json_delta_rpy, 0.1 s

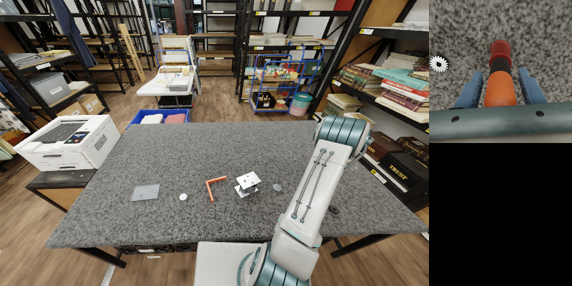R 505 -399 141, -1 0 -100, 95 31 -1, 50. Base. Camera 8 153 765, 75 2 -66, 3 -100 0

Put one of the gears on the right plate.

{"arm": {"position": {"x": 0.0, "y": 0.5, "z": 3.4}}}
